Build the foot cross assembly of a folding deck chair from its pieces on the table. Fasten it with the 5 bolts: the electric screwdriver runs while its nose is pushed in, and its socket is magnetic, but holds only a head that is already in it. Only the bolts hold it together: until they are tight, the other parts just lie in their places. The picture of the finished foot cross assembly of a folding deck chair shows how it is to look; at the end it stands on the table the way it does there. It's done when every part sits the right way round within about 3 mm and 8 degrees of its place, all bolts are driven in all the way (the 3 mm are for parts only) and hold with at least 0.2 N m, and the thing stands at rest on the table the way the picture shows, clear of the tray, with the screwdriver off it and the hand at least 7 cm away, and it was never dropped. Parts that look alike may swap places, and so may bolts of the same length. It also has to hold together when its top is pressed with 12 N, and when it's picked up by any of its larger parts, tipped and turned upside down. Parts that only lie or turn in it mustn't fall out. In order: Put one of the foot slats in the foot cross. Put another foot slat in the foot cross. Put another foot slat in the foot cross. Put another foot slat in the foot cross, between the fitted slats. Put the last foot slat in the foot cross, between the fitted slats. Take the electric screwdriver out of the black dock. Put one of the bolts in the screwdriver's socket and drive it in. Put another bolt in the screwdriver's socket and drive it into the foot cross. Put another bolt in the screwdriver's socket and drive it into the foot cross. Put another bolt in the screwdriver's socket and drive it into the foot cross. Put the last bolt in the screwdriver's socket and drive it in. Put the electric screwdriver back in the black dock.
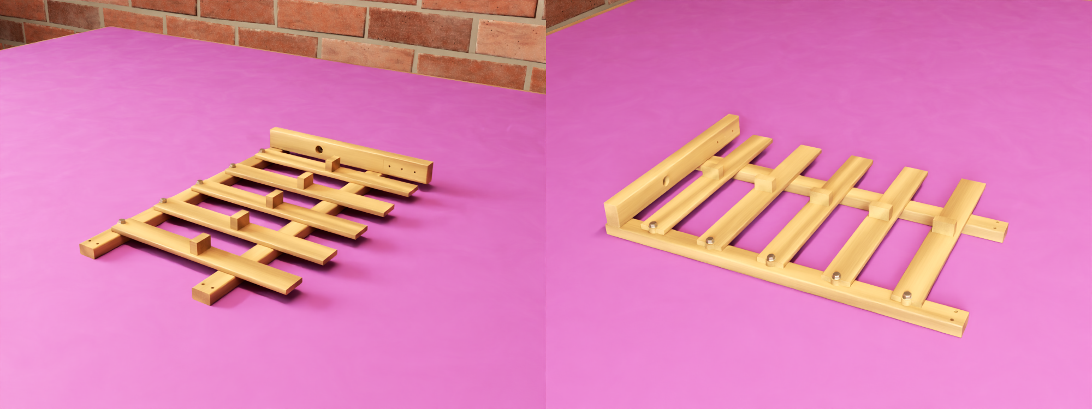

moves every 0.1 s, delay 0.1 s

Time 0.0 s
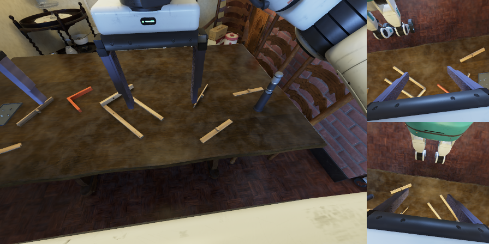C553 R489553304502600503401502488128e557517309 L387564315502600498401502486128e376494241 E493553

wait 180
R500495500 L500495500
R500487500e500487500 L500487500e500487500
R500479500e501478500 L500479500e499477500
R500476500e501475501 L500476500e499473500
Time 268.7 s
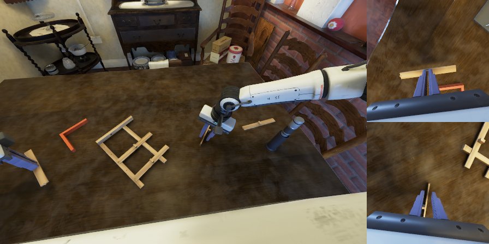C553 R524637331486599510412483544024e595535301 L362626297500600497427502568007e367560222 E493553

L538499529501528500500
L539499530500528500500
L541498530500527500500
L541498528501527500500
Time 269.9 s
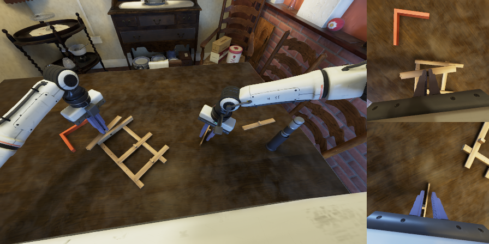C553 R524637331486599510412483544024e596535301 L415625335497600499546503589007e391571265 E493553

L516519511501511499500
L508524505501505499500
L503525502
L501521501501500500500
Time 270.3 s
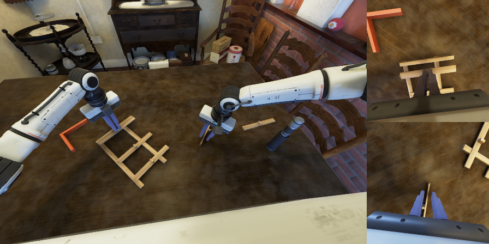C553 R524637331486598510412483544024e596535301 L422632340497600499562502579007e397572270 E493553

L500515500
L500507499
hold
hold
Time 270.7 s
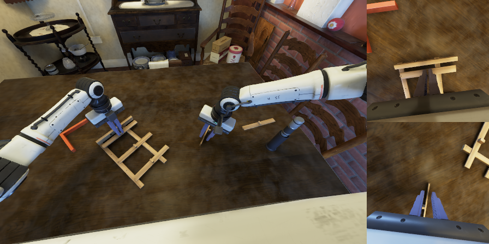C553 R524637331486598510412483544024e596535301 L423639340497600500562502578007e398574269 E493553

hold
L500500500499500500500
hold
hold
hold
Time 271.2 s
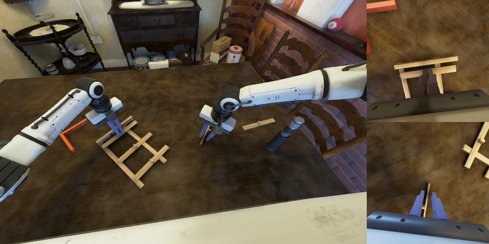C553 R524637331486598510412483544024e596535301 L422639340497600499562502579007e399574270 E493553

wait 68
L500501500
L500502501
L500502501
L500502501
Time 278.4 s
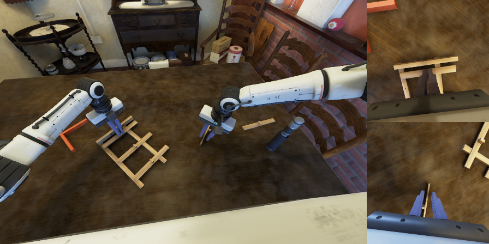C553 R524637331486598510412483544024e596535301 L423640340497600499562502578007e399574270 E493553

L500502500
L499503500
L499503500
L500503500
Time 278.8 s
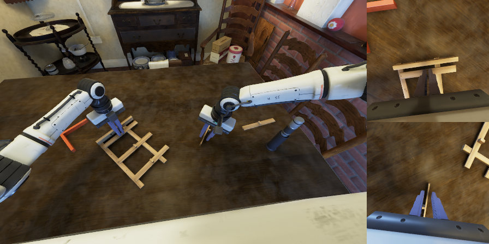C553 R524637331486598510412483544024e596536301 L422641341497600499562502578007e399575270 E493553

L500504500
L500505500
hold
hold
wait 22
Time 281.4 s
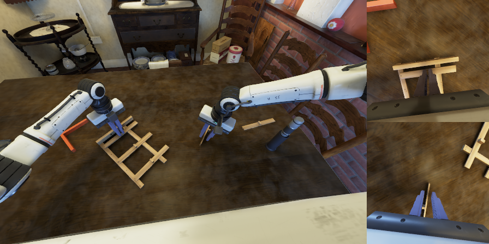C552 R524637331486598510412483544024e595536301 L422641341497600499562502578007e399575270 E493553

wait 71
L500504500500500500515
R499504501
R498510501
R498512502
R497511502
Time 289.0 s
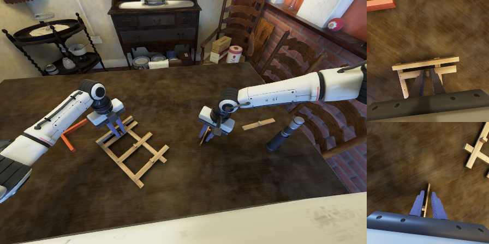C553 R524640331486599510412483544024e595537301 L423641341497600499562502578021e399575270 E493553

R498508501
hold
hold
R500500500500500500476
hold
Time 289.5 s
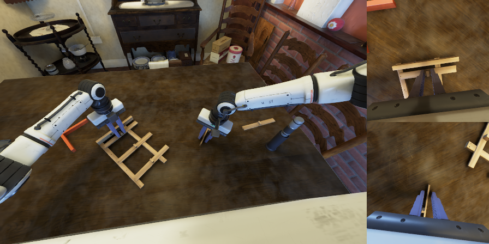C553 R523643332486598510412483544024e593539302 L423641341497600499562502578021e399575270 E493553

hold
hold
hold
hold
hold
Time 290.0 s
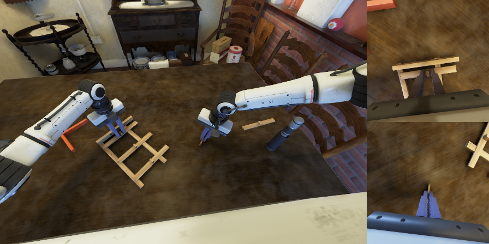C553 R523643332486598510412483544004e593539302 L423641341497600499562502578021e399575270 E493553

hold
L499499499
L499491499
L499480499
L499468496
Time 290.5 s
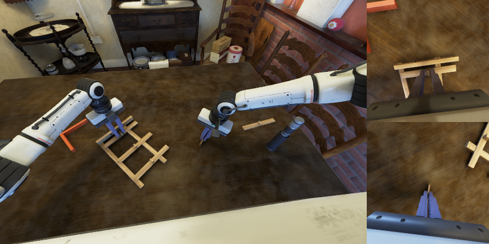C553 R523643332486599510412483544004e593539302 L422639340497600499562502578022e399574270 E493553

L496463489500500500505
L490465478
L486470467499500500503
L484474460e466486472
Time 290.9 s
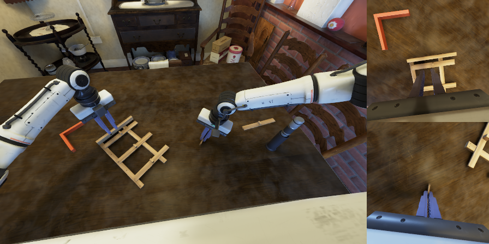C553 R523643332486598510412483544004e593539302 L419623333497600500562502578022e392571266 E493553

L483478457e463479468
L483479457499500499500e466478466
L484480458e470476466
L485481463
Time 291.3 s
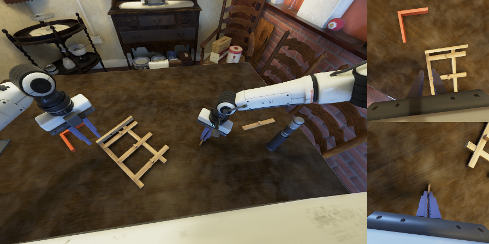C553 R524643332486598510412483544004e593539302 L412613314497600501562501578027e377563253 E493553

L488484470499500500504
L491490478499500500503
L494495486
L497498494499500499500
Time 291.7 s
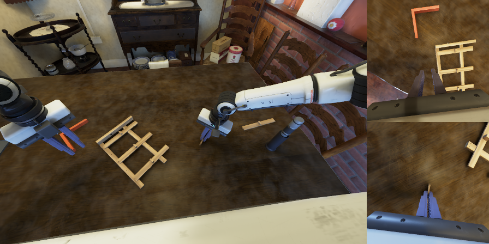C553 R523643332486598510412483544004e593539302 L407607302497600500562502578025e369556241 E493553

hold
hold
hold
hold
hold
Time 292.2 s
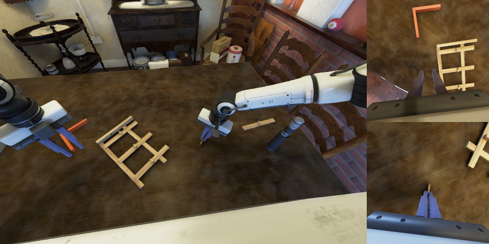C553 R523643332486598510412483544004e593539302 L406607302498600500562502578028e368555239 E493553

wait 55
R500498500
R500491500
R500481500500501500500
R497470500499504502500e507483497 L500500499
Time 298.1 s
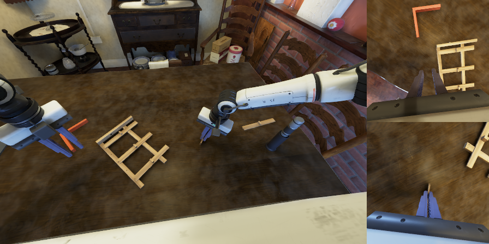C553 R523640332486598510412483544004e594538302 L406607302498600499562502578028e368555239 E493553

R491465499498509505500
R483466500497517510500
R477471500496523513500
R473475501495526515500
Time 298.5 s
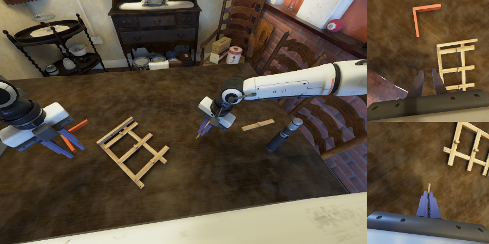C553 R518627332477597510425475561004e598533300 L406608301498600499562502578028e368555239 E493553

R473480500494526516500
R474483499493525516500e506502496
R475484499491524517500 Le500503502
R474483500490524517500e505505497
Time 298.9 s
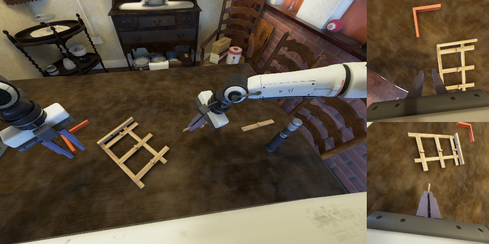C553 R505618332459590514462469587004e601535298 L406609301497600500562502578028e368556239 E493553

R474483499489523517500
R474481500488522517500
R475484499486522517500 L502500500
R475482500486521518500 L508497503502498499500
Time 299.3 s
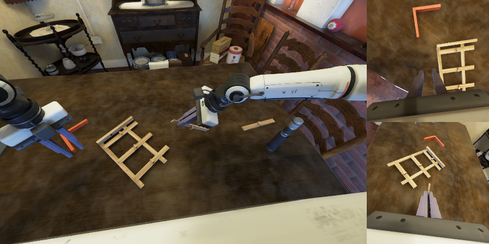C553 R494609332442580516502482598004e602536297 L406607301498600500562502578028e368555239 E493553

R474482499485520518500e500509499 L516492505504495497500
R475482499484518518500 L524487507506493494500
R476481499483517518500 L531484510507491492500
R477482500481517518500 L537481511508489491500
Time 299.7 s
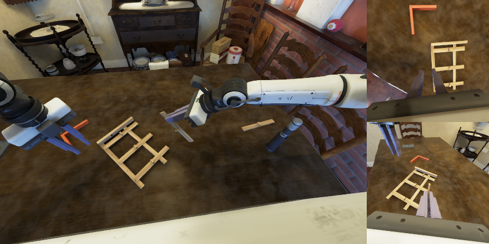C553 R482601332427566518533510594004e602541297 L415604304504600507555492583028e368556240 E493553

R476481500481516519500 L542478512509488490500
R476481500481515519500e496520500 L543478512508488489500
R476482500480513519500 L543478513508488488500
R476482500479512519500 L542479512508488488500
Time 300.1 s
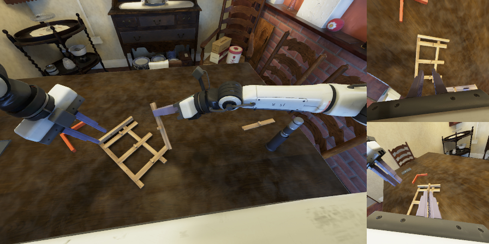C553 R472591333415548520545548576004e601547296 L433593309516596521536474590028e371557245 E493553

R478482500479511518500 L540479512507489488500
R480484500481509516500 L535482509506491488500
R483487500484507514500 L528485507505492490500
R487490499488504510500 L521489505503494493500
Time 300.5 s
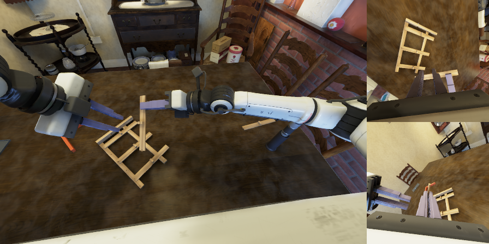C553 R463583333407531521538578550004e597559295 L450584313528590534516461591028e375561252 E493553

R492494499492503507500 L513493504502497495500
R496498499 L506497502
hold
R500500500
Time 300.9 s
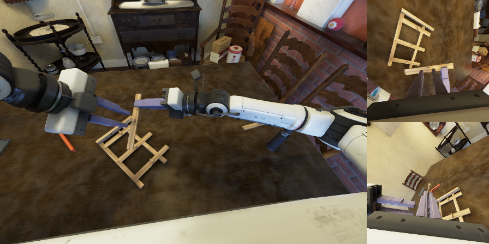C553 R460581333406525522532586540004e594566294 L455582315532587538509458590028e378563254 E493553

L500500500
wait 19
L501501501
L502505503501500500500
L504509506
L505511506
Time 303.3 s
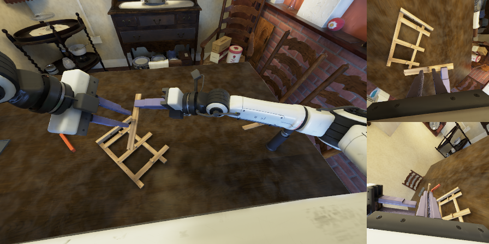C553 R460581333406525522532586540004e594566294 L455583316532587538509457590028e378563254 E493553

L505511506
L505510506501500499500
L503508504
L501504502
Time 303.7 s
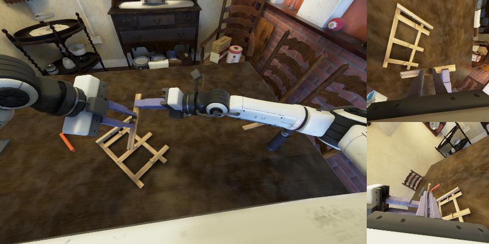C553 R460581333406525522532586540004e594566294 L458588318533586539509456589028e379566255 E493553

hold
hold
L500500500500500500472
hold
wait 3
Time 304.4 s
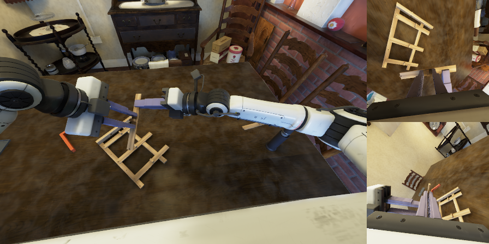C553 R460581333406525522532586540004e594566294 L458588319533586539509456589028e380566255 E493553

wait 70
R500500500500500500522
hold
hold
hold
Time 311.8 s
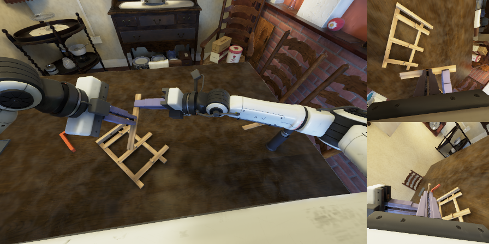C553 R460581333406525522532586540004e594566294 L458588319533586539509456589007e380566255 E493553

hold
hold
R501499500 L499500500
R508498498 L493502502
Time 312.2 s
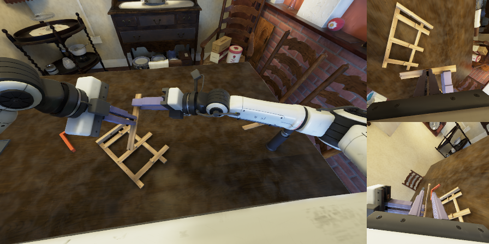C553 R460581333406525522532586540026e594566294 L458588319533586539509456589007e380566255 E493553

R518497495e518487495 L485506504499501502500
R529497493499500497500 L481516507497505507500
R538499493498500493500 L480528509494509511500
R545508495496499486500 L478536512492513515500
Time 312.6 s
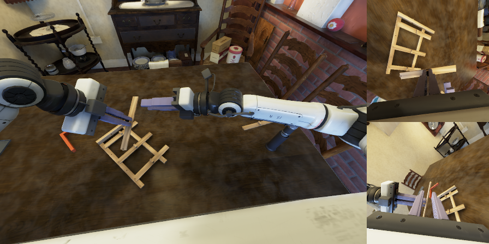C553 R470580331407528522535585539026e601561291 L451594321529590534517460590007e378566253 E493553

R550516497494499479500 L476539513491515517500
R551520498493499475500 L475540514489516517500
R552521499493499474500e513472495 L475540514489516516500
R554521501493500473500 L479538512490515514500
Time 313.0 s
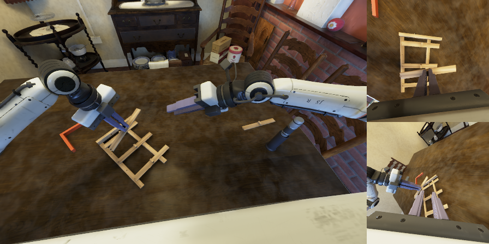C553 R491587330420558518560573533026e613547287 L440611327511598514546482587007e383565261 E493553

R555521502493500472500 L484535510491512511500
R555520501493499472500 L489531507494508507500
R555520500493499473505 L494529504497505504500
R555519499493500473500 L497528501
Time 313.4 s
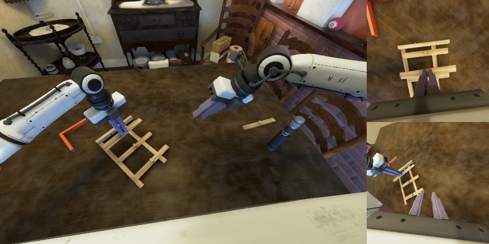C553 R515595331450586510585546526026e615537286 L434626331498600500561501579007e391566269 E493553

R555518500493500473500e491487509 L499526500500501501500
R550515500493500475500 L500522500
R543512501494500478505 L501517500
R533509501496500484497 L501510500
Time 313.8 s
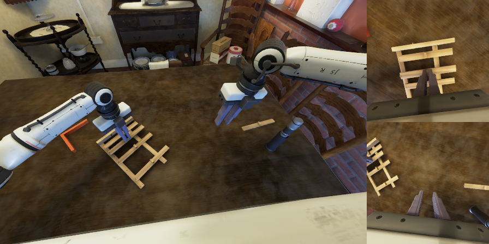C553 R537605330485599501596515523031e613534289 L434638331497600500562502578007e393570268 E493553

R522504501498500489500
R512502500499500494500 L500499500
hold
hold
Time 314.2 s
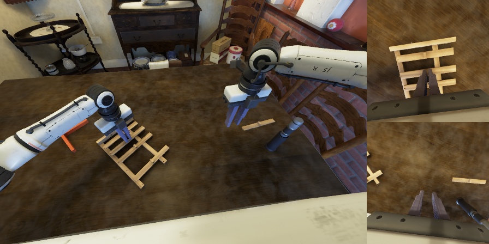C553 R545606331498600497597503523028e611533290 L434640331497600500562502578007e394571268 E493553

hold
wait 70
L499502500
L499504501500500499500
L499504501
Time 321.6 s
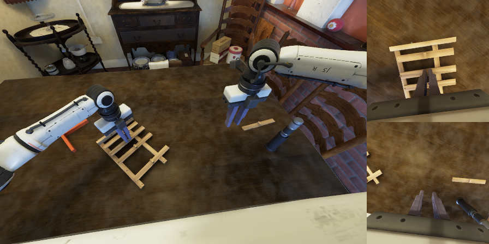C553 R545607331498600497597502523028e611533290 L434640331497600500562502578007e394571268 E493553

L500502500
L500502500
L499503500
L499503500
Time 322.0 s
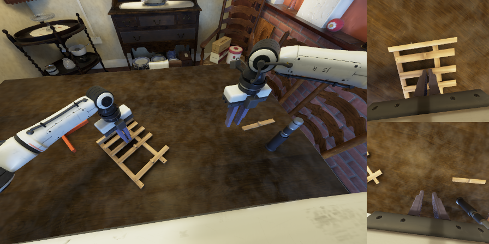C553 R545607331498600497597502523028e611533290 L433641332498600500562501579007e394572268 E493553

L500502500
L500503500
L500503500500500500500
hold
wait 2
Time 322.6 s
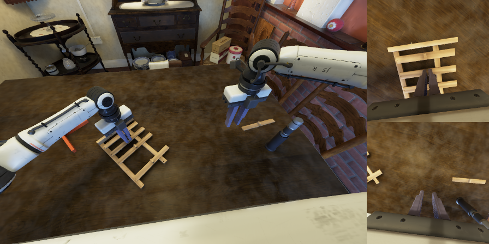C553 R545606331498600497597502523028e611533291 L433642332498600500562502578007e394572268 E493553

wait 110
L500503500500500500515
R505502503
R513505506
R521508510500499500500
R526510514 L500501500
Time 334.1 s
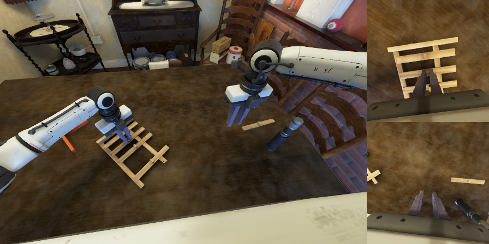C553 R548607332498600497597502523028e612534289 L433642332498600500562502578022e394572268 E493553

R531513518500499500500
R536515520
R538516521500499500500 L500495500
R538515520500498499500 L500488499
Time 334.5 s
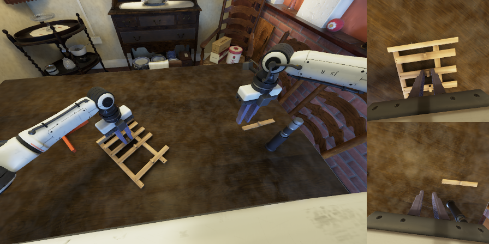C553 R561613339498600497597503524028e616536285 L433642332498600500562502578022e394572268 E493553

R538515520 L500477500
R538516520501499500500 L500469499500500500505
R538516520501499500500 L499464493
R537515520501499500500e498502503 L497462484500500500504
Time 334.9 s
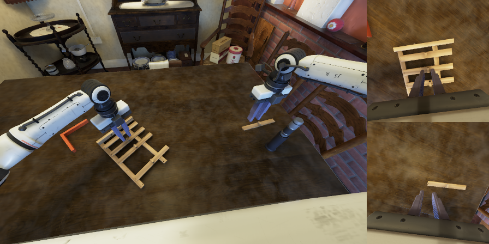C553 R579620348498600496596503526028e617539284 L433633331498600500562501578022e392569268 E493553

R532517519501499500500 L493463478
R529520517501499499500 L491467475499500500500e482486489
R521524511 L492470476
R512527506 L494475478e484481491
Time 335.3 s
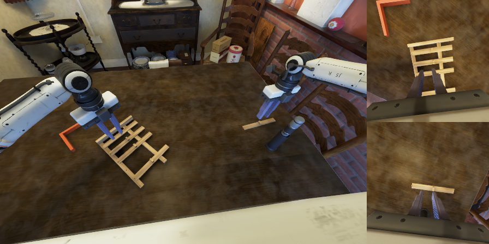C553 R594627356498600496596503528028e615540286 L431616322497600501562501578025e385563264 E493553

R504524503 L495482482
R501517501 L495487488
R499509500 L497493494
L499498498499500500505
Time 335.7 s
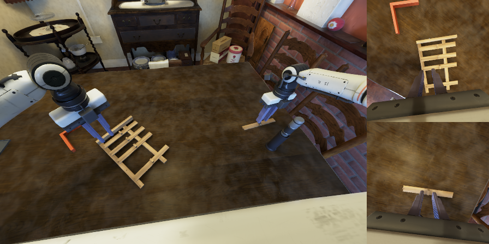C553 R597637358499600497596502528028e612544288 L428607315497600500562501578026e379557260 E493553

hold
hold
hold
L500500500500500500497
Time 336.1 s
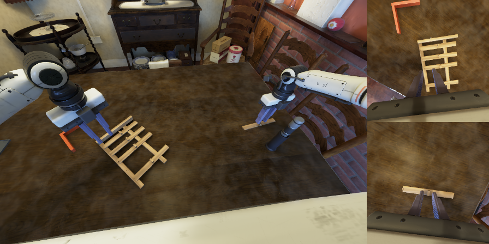C553 R597638357499600497596502528028e612545288 L428606314497600500562502578031e379557260 E493553

hold
hold
hold
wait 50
R501502500
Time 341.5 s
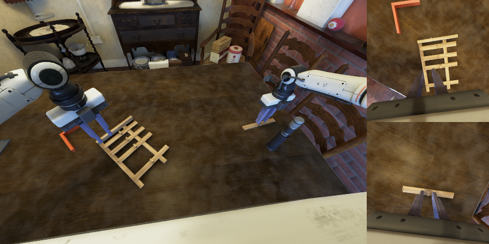C553 R597638358499600497596502528028e612545288 L428606314497600500562502578028e379557260 E493553

R501507501
R501510501
R501511500
R501509499
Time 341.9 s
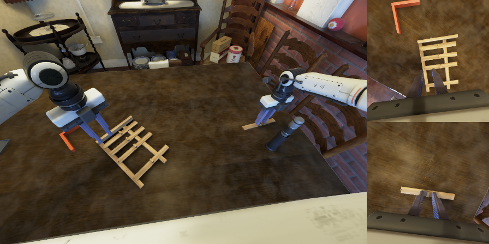C553 R597641358499600497596502528028e611546288 L428606314497600500562502578028e379557260 E493553

hold
hold
R500500500500500500472
hold
hold
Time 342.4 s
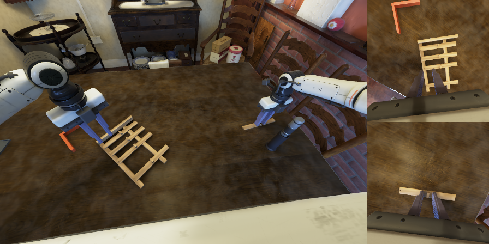C553 R597643358499600497596502528028e611547289 L428606314497600500562502578028e379557260 E493553

hold
hold
hold
hold
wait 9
